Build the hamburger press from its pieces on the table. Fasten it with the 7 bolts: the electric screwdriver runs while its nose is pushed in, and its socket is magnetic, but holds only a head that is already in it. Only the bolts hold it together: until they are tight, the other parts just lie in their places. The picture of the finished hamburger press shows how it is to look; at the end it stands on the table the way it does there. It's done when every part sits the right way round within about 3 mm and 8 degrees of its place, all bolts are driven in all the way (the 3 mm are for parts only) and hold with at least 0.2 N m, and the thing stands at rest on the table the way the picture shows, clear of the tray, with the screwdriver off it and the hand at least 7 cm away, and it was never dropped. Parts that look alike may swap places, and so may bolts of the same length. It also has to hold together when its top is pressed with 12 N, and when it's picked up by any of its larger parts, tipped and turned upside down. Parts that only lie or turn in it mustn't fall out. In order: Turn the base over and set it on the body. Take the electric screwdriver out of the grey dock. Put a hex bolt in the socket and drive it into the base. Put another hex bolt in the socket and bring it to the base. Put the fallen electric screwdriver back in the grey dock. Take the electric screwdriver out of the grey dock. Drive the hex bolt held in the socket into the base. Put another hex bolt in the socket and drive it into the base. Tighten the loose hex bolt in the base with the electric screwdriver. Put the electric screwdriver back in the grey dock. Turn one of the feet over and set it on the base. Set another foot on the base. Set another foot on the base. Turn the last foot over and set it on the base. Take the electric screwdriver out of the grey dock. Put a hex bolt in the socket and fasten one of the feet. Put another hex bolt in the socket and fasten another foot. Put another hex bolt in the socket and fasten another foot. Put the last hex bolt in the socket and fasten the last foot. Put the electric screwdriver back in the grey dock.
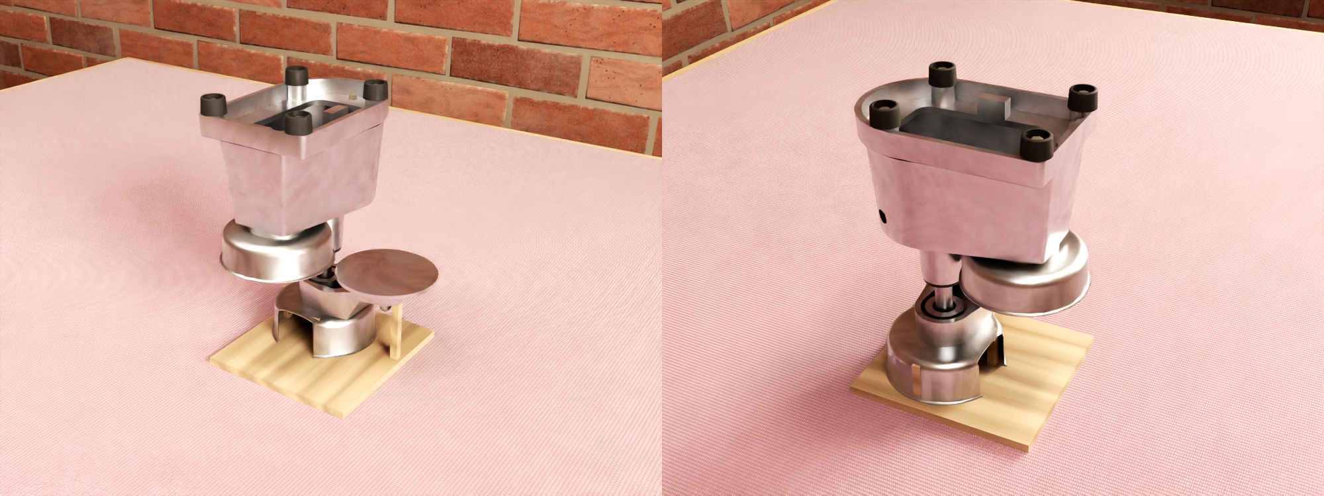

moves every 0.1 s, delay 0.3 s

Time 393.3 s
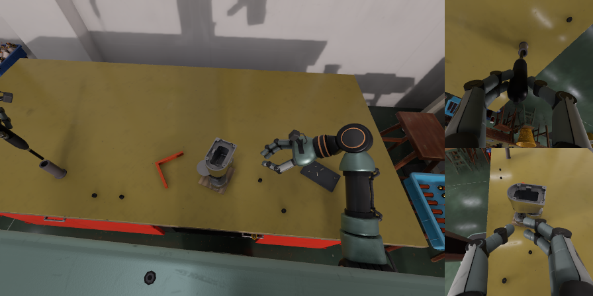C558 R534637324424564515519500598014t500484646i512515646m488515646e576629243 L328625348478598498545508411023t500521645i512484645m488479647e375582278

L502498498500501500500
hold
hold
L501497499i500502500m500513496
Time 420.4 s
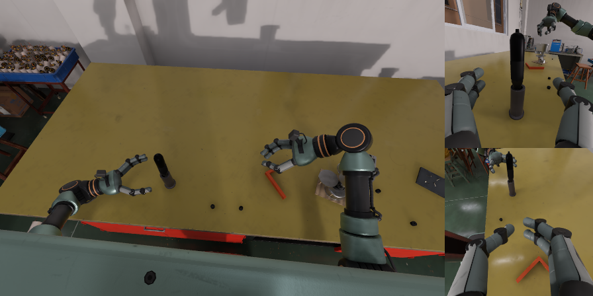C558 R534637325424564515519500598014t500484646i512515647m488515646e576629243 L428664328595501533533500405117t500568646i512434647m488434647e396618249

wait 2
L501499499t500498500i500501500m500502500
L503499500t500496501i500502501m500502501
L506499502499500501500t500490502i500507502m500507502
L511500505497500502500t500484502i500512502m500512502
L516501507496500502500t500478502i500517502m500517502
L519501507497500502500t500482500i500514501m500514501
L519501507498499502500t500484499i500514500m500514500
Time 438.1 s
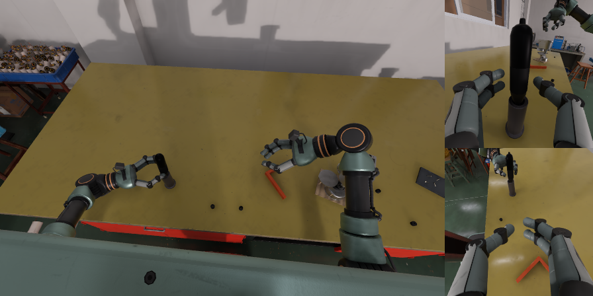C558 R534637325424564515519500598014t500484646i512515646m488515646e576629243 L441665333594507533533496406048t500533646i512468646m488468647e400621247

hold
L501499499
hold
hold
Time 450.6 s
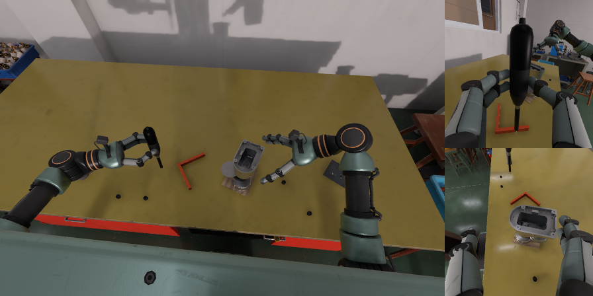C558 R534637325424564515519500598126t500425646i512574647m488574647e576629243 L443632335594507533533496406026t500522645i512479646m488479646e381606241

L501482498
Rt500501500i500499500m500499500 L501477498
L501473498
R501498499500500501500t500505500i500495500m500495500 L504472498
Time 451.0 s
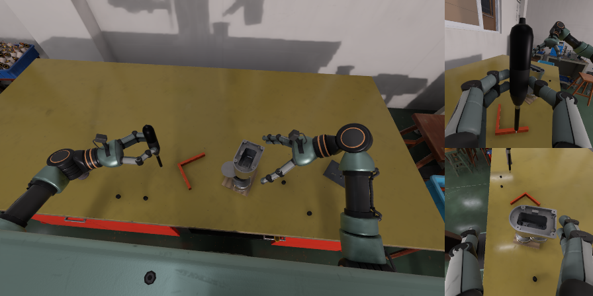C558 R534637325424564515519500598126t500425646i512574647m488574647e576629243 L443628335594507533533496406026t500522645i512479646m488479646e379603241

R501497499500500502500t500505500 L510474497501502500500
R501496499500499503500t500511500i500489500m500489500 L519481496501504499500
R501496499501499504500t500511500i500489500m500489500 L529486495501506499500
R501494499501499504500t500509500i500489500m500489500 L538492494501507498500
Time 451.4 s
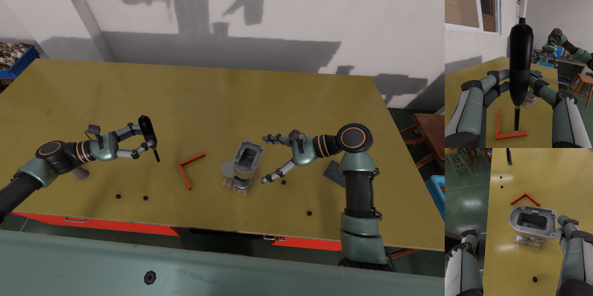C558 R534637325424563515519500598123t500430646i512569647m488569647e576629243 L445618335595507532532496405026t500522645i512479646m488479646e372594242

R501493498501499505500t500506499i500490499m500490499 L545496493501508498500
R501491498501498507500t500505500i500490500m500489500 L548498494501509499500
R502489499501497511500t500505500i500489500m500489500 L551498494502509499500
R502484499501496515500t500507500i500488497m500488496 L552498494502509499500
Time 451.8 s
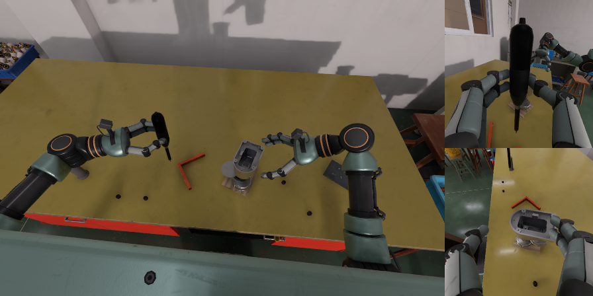C558 R533634325420558514518500598099t500441646i512557647m488557647e579628243 L459615333597504522523496403026t500522645i512479646m488479646e383608243

R502478499502495520500t500508499i500489493m500488492 L552498493501510499500
R501474499503494524500t500509500i500488488m500487487 L549499493501510499500
R500471500502493526500t500508498i500490487m500494492 L548500493501509499500
R496471500502494525500t500509494i500496493m500496493 L548500493502509499500
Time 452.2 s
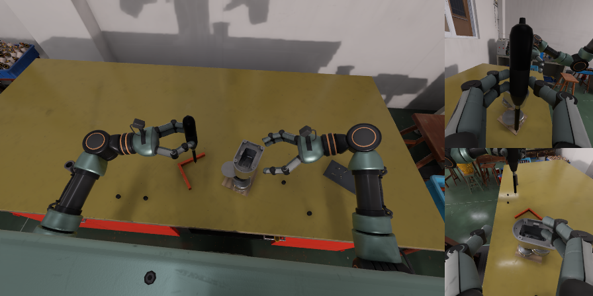C558 R533628324409540510512502599077t500448646i512542644m488541643e584627243 L480614330600502509509498400026t500522645i512479646m488479646e407625248

R489476499502495520500t500509491i500497495m500498495 L548499494502509499500
R483483499502496515500t500510488 L545500495501509499500
R479489499501497509500t500504494i500499498 L537500495501508499500
R479494499501499505500t500502495 L526500495501506500500
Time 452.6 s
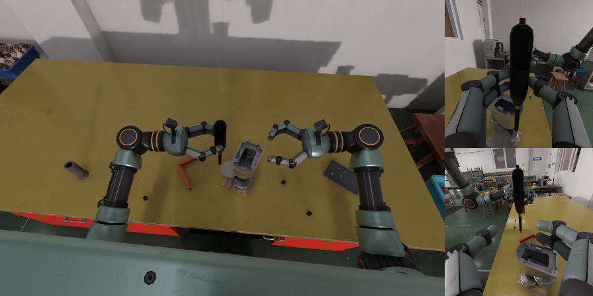C558 R531616324400508503503501600057t500459640i512533633m488533633e583626246 L500615328600500496496500400026t500522645i512479646m488479646e433631252

R483497498t500501497 L516500496501503500500
R489499498500500500500t500502500i500499500m500499500 L508501497t500477491
R495500498t500503502i500497499m500497499
Rt500499501i500500499m500499500 L500499499
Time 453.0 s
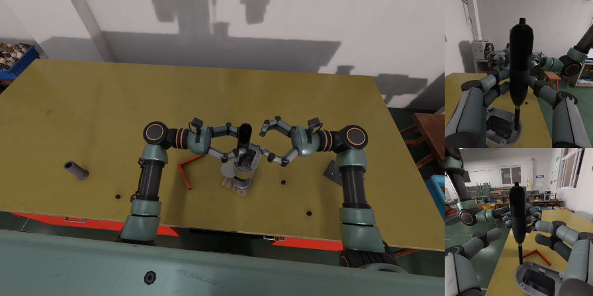C558 R524613324400499501501499600050t500465632i512532631m488532631e575628247 L513615326599499488488501401026t500522645i512479646m488479646e448631255

Rt500501497i500501500m500501500
hold
Rm500501500 L500499499500501500500
Rt500500499
hold
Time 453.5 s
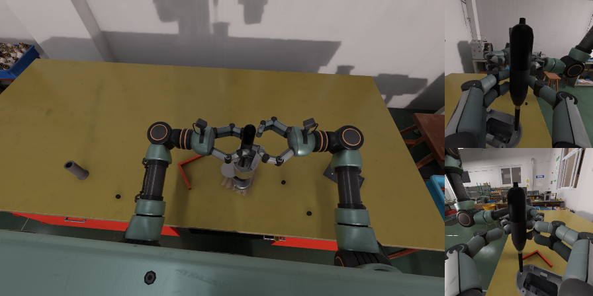C558 R522613324400499501501500600048t500466631i512531630m488531631e574628247 L514616326599499488488501401026t500522645i512479646m488479646e449631255

L499498499
hold
hold
hold
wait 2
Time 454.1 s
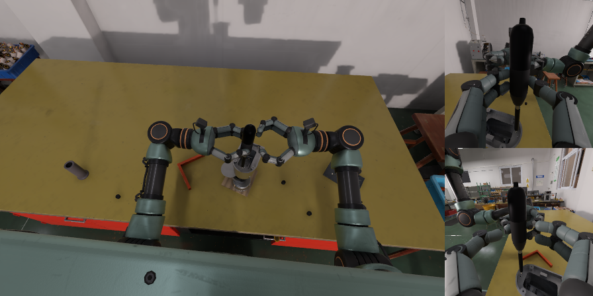C558 R523613324400499501501500600048t500467630i512532631m488532631e574628247 L514616326599500487487501401026t500522645i512479646m488479646e449630256

hold
hold
hold
hold
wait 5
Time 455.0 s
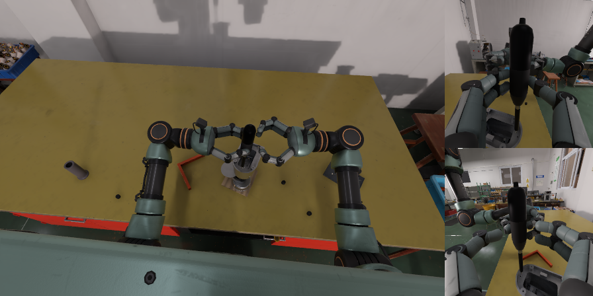C558 R523613324400499501501500600048t500467630i512532631m488532631e574628247 L514616326599500487487501401026t500522645i512479646m488479646e449630256

hold
hold
hold
hold
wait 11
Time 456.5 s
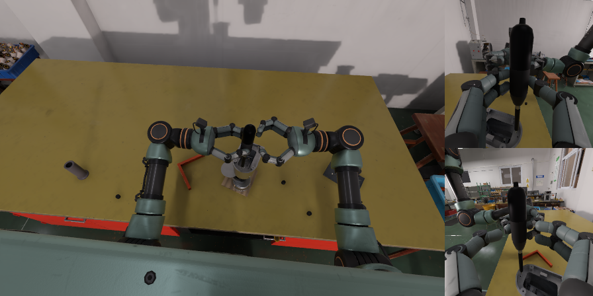C558 R523613324400499501501500600048t500467630i512532631m488532631e574628247 L514616326599500487487501401026t500522645i512479646m488479646e449630256

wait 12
L499501498
L499503499
L499505499
L500505499
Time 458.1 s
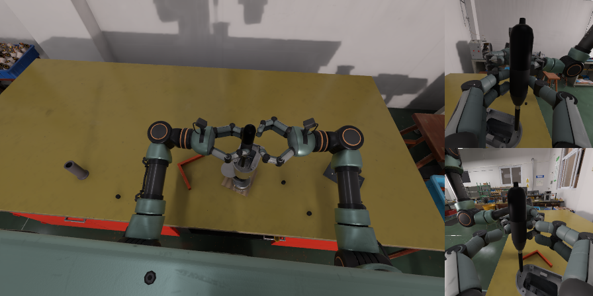C558 R523613324400499501501500600048t500467630i512532631m488532631e574628247 L514616326599500487487501401026t500522645i512479646m488479646e449631255

L500505499
L500503499
hold
hold
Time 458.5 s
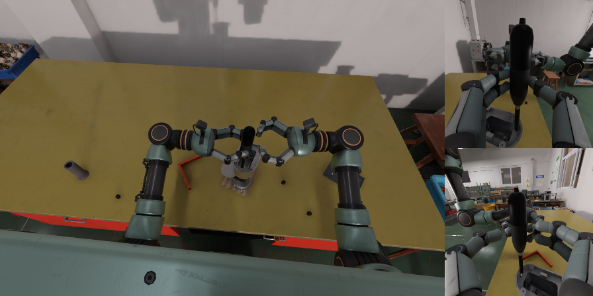C558 R523613324400499501501500600048t500467630i512532631m488532631e574628247 L514618326599500487487501401026t500522645i512479646m488479646e449631255

hold
hold
hold
hold
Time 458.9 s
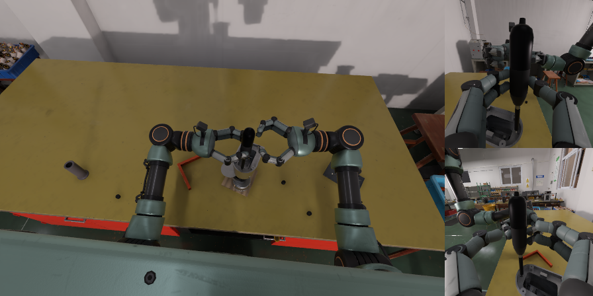C558 R523613324400499501501500600048t500467630i512532631m488532631e574628247 L514619326599500487487501401026t500522645i512479646m488479646e449631255

hold
hold
Li500519492
hold
hold
Li500519493
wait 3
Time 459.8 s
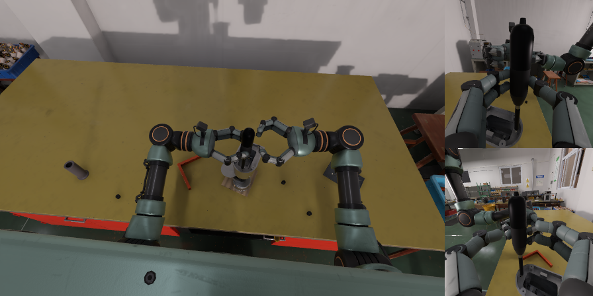C558 R523613324400499501501500600048t500467630i512532631m488532631e574628247 L514619326599500487487501401026t500523645i512480646m488480646e449631255

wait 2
L500500499
L500501499
L500502499
L499502499
L499501499m500519493
L499500499
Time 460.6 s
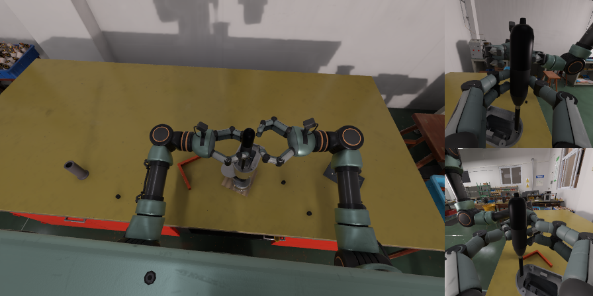C558 R523613324400499501501500600048t500467630i512532631m488532631e574628247 L514620326599499487487501401026t500523645i512480646m488480646e449631255

hold
hold
L500499499t500476490
hold
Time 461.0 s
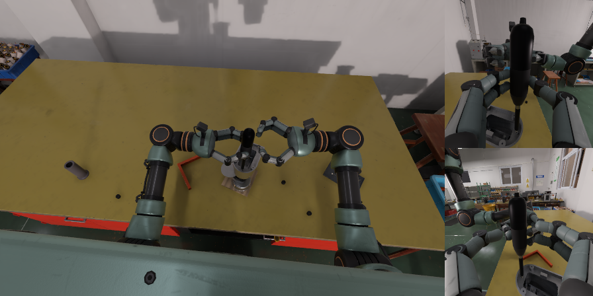C558 R523613325400499501501500600048t500467630i512532631m488532631e574629248 L514620326599499487487501401026t500523645i512480646m488480646e449631255

hold
hold
hold
hold
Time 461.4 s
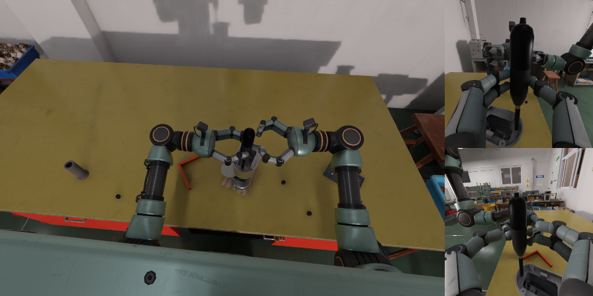C558 R523613325400499501501500600048t500467630i512532631m488532631e574628247 L514620326599499487487501401026t500523645i512480646m488480646e449631255

hold
hold
L499498498
L499497498
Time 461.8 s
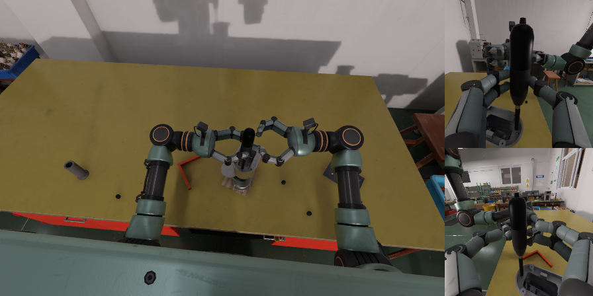C558 R523613325400499501501500600048t500467630i512532631m488532631e574629247 L514620326599499487487501401026t500523645i512480646m488480646e449631255

L499495499
L500495499
L500496499
hold
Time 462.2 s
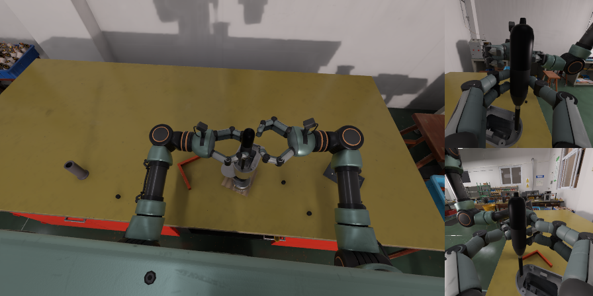C558 R523613324400499501501500600048t500467630i512532631m488532631e574628247 L514619326599500487487501401026t500523645i512480646m488480646e449631255

hold
hold
hold
Li500518493
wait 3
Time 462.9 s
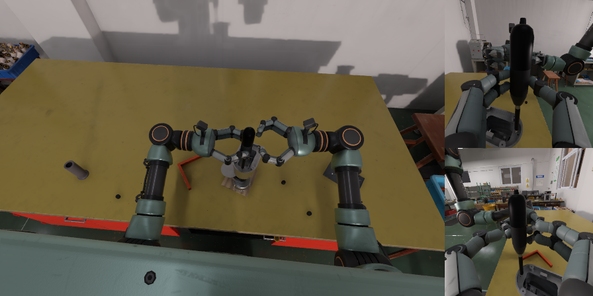C558 R523613324400499501501500600048t500467630i512532631m488532631e574628247 L514618326599500487487501401026t500523645i512480646m488480646e449631255

hold
hold
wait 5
L499499498
L498500497
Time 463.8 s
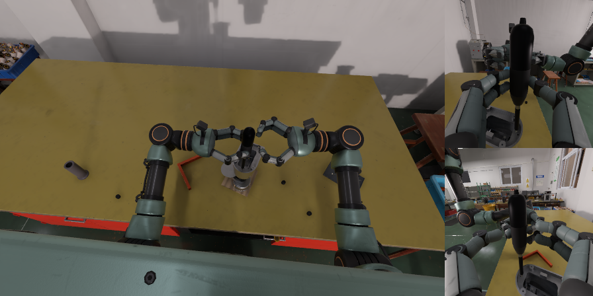C558 R523613324400499501501500600048t500467630i512532631m488532631e574628247 L514618326599500487487501401026t500523645i512480646m488480646e449631255

L498501496
L498501496
hold
L499499498
hold
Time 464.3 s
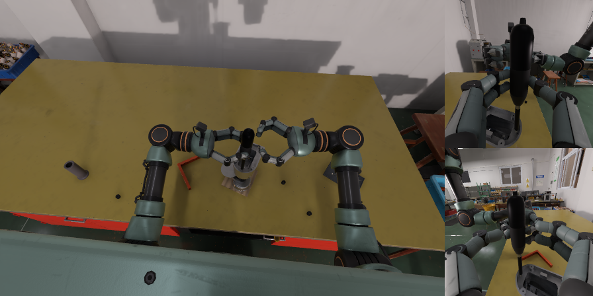C558 R523613324400499501501500600048t500467630i512532631m488532631e574628247 L513619325599500487487501401026t500523645i512480646m488480646e449631254

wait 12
L499500499
L499502499
L500502499
hold
hold
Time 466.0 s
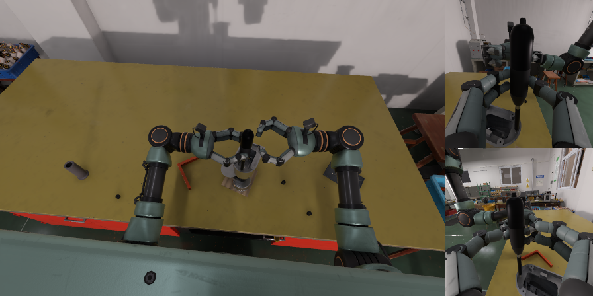C558 R523613324400499501501500600048t500467630i512532631m488532631e574628247 L513620325599499487487501401026t500523645i512480646m488480646e448631254

hold
hold
hold
L499498498
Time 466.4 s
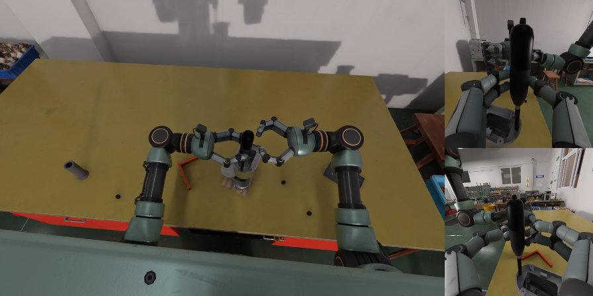C558 R523613324400499501501500600048t500467630i512532631m488532631e574628247 L513620325599500487487501401026t500523645i512480646m488480646e448631254

hold
L499500499
L499501499
L499503499
L500504499
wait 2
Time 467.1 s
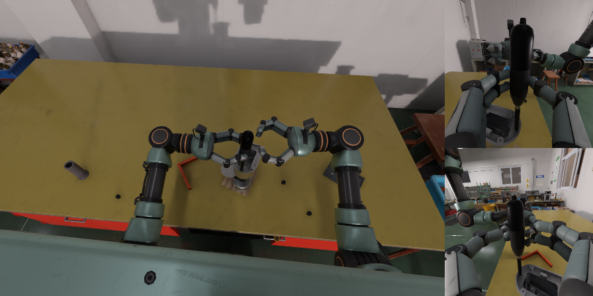C558 R523613324400499501501500600048t500467630i512532631m488532631e574628247 L513621325599500487487501401026t500523645i512480646m488480646e448631254

L499501499
hold
L499500499
hold
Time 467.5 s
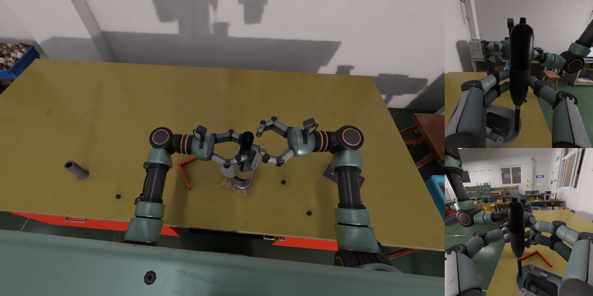C558 R523613325400499501501500600048t500467630i512532631m488532631e574628247 L513622325599499487487501401026t500523645i512479646m488480646e448631254

hold
Li500518494
hold
hold
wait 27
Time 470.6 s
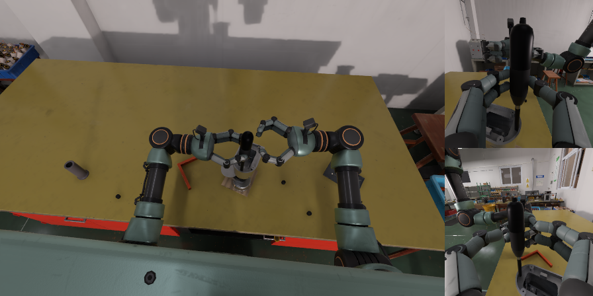C558 R523613325400499501501500600048t500467630i512532631m488532631e574629248 L513622325599499487487501401026t500523645i512479646m488480646e448631254

hold
Lm500518493
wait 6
L500498499
L500497499
L500495499
L500494499
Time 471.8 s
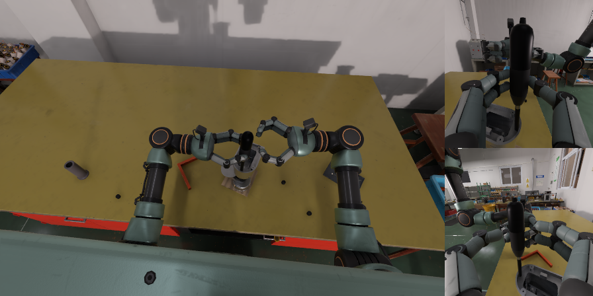C558 R523613325400499501501500600048t500467630i512532631m488532631e574629248 L513622325599499487487501401026t500523645i512479646m488479646e448631254

hold
L499497498
hold
hold
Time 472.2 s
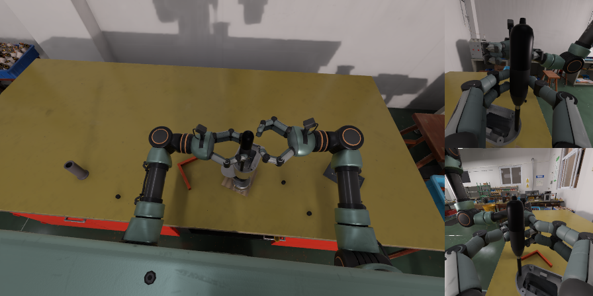C558 R522613324400499501501500600048t500467630i512532631m488532631e574628247 L513620325599500487487501401026t500523645i512479646m488479646e448631254

hold
Lt500475489
hold
L499498500
L499500500t500476490m500519493
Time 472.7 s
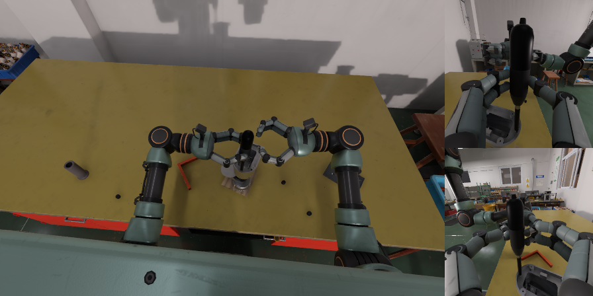C558 R523613324400499501501500600048t500467630i512532631m488532631e574628247 L513620325599500487487501401026t500523645i512479646m488479646e448631254

L499501499i500519493
L500503499
L500504499
hold
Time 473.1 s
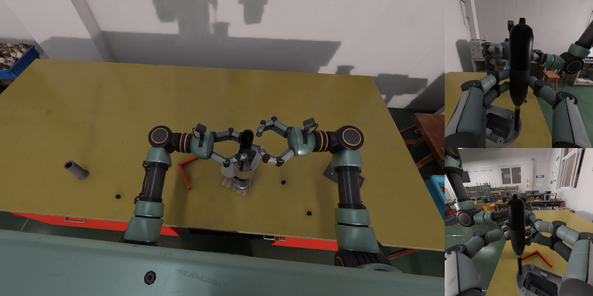C558 R523613324400499501501500600048t500467630i512532631m488532631e574628247 L513621325599500487487501401026t500522645i512479646m488479646e448631254

L499501499
hold
L499500499
hold
hold
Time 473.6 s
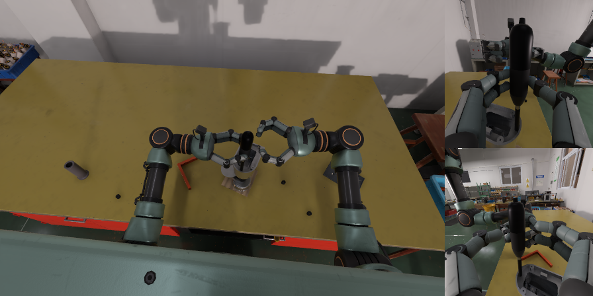C558 R523613325400499501501500600048t500467630i512532631m488532631e574629248 L513622325599499487487501401026t500522645i512479646m488479646e448631254

hold
hold
hold
hold
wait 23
